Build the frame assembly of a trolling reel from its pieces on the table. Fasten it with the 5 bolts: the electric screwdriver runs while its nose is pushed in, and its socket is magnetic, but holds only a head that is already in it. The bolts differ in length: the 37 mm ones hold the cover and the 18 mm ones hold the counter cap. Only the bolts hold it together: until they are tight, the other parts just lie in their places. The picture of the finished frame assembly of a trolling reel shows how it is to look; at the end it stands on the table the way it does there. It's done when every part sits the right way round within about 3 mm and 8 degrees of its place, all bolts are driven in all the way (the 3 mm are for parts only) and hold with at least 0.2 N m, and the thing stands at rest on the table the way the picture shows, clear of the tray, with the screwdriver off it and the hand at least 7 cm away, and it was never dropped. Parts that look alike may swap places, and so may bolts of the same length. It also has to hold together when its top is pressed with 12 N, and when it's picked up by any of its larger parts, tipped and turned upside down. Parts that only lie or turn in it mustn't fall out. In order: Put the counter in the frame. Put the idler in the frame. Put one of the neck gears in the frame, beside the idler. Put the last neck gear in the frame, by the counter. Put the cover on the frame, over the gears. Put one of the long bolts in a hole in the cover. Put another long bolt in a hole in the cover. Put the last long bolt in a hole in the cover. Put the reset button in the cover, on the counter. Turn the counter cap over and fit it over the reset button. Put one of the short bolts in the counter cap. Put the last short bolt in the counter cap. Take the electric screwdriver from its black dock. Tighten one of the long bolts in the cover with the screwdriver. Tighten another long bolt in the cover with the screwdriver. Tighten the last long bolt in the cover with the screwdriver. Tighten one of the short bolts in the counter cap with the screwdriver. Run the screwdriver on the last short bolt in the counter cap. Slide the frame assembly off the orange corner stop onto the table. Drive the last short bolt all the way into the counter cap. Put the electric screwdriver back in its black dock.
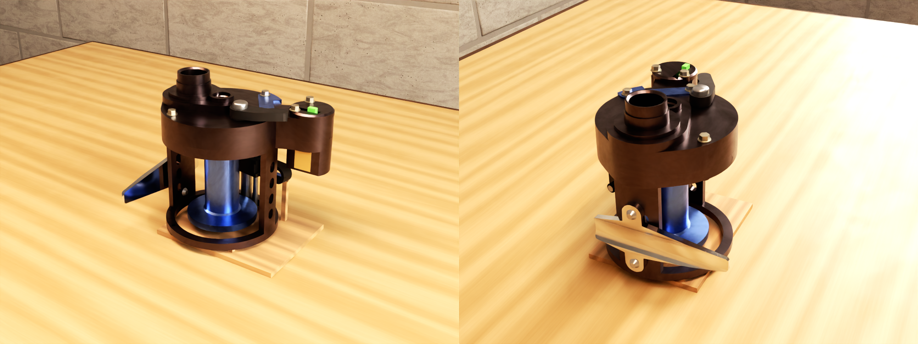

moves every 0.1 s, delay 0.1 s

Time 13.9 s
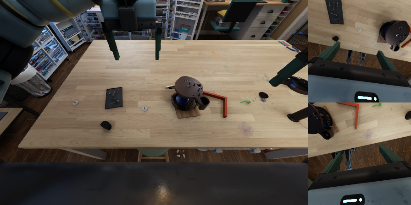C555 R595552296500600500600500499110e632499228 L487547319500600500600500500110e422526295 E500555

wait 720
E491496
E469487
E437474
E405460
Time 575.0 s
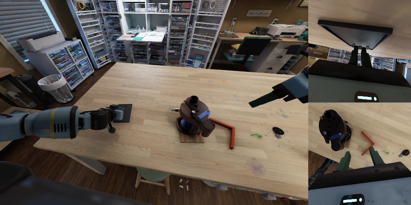C545 R592565310484593534591500542056e638535225 L450623357518558579402502521011e376562281 E510545

R536500483 L528468489490493492500
R535501483 L535468486488492490500
R529501486 L537470485487491489500e520486520
R522500490 L537471485486490489500
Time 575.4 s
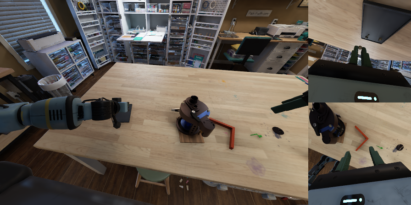C545 R607566302484593534591500542056e641538214 L462609351519567572402518509011e382557288 E510545

R513500494 L538473484486490489500
R506500497 L539474483486489489500
L539475483485488490500
L540477483484487490500
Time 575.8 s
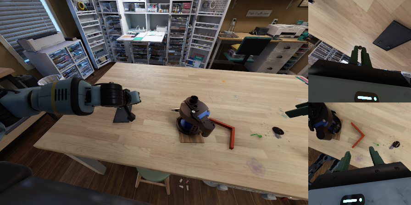C545 R612566300484593534591500542056e641539211 L479597344520578559407533488011e395552297 E510545

L541479484485486491500
L542480483485486491500e541489517
Re500497499 L542480482484485492500
L542480481484485493500
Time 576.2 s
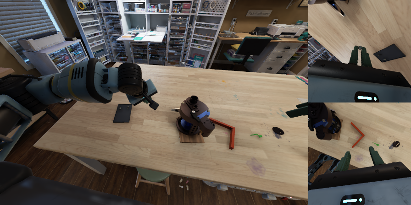C545 R611566300484593534591500542056e641538211 L497588336521588543417540460011e413547304 E510545

L544482481484484493500
L544487481484484494500
L545486481484483495500
L545489480483483496500
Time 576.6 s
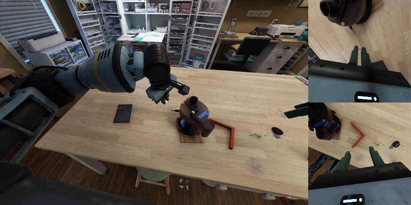C545 R612567300484593534591500542056e641539211 L516581328521594526434533432011e434546307 E510545

L545492480483482497500
L546495481483482498500
L546498481484482499500
L543502481485483499500
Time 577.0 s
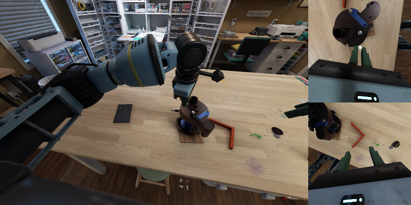C545 R612567300484593534591500542056e641539211 L537578319520598505457514411011e456546304 E510545

L533507485488487499500
L516514492494493500500
L505513497
L501507500500499499500
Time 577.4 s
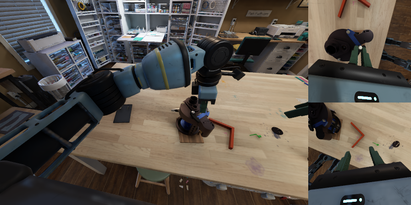C545 R611567300484593534591500542056e641539211 L548582314520598494472500404011e465548301 E510545

hold
hold
hold
hold
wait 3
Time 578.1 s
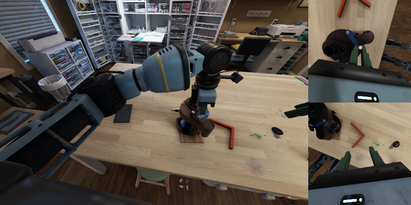C545 R612567300484593534591500542056e641539211 L548583314520598495473500404011e465549301 E510545

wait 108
L500502500
L499505500
L499506500
L500505501
L500503501
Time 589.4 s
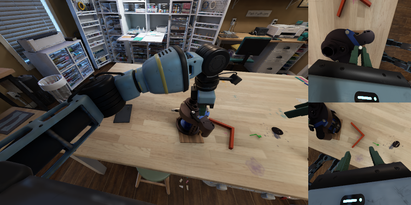C545 R612567300484593534591500542056e641539211 L548585314520598494473500404011e464550301 E510545

L500502500499501498500
L500502501499500496500e491503504
Re500500500 L500502501498500493500
L499502501498500492500
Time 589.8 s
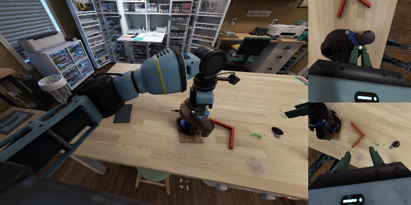C545 R611566300484593534591500542056e641539211 L548585314525597493473500404011e461550302 E510545

L498500501497500491500
L497502501497500491500
L497500501498500491500
L497501501498500491500
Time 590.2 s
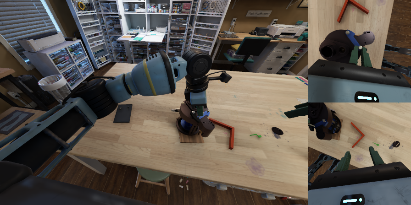C545 R612567300484593534591500542056e641539211 L547586314538592489473500404011e454556304 E510545

L497502501497500492500
L497502501498500493500
L499504501499500496500
L500505501
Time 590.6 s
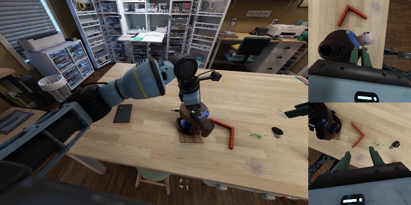C545 R612567300484593534591500542056e641539211 L546587315548586486473500404011e449562304 E510545

L500505501
L500505501
L500505501
hold
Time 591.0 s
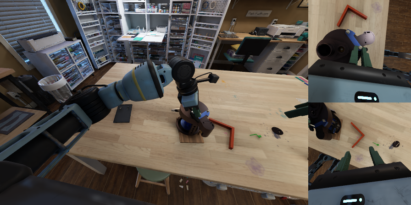C545 R612567300484593534591500542056e641539211 L546589315548587486472500404011e448563304 E510545

hold
hold
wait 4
L500500501500500500514
L500500501500500500506
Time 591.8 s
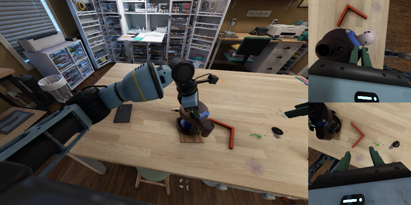C545 R612567300484593534591500542056e641539211 L546589315548587486472500404015e448563304 E510545

hold
hold
hold
hold
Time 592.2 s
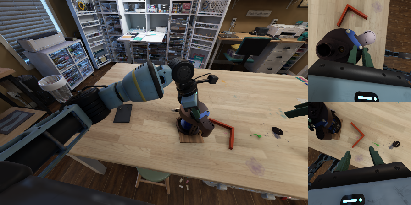C545 R612567300484593534591500542056e641539211 L546589315548587486473500404017e448563304 E510545

hold
L498495500
L496488501
L496479501
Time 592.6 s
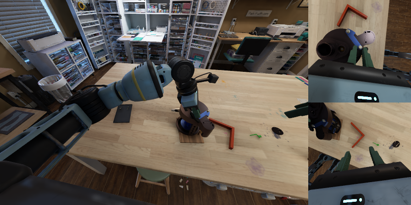C545 R612567300484593534591500542056e641539211 L545587315548587486473500404017e448562304 E510545

L498474500
L499476499
L500483500
L500491500
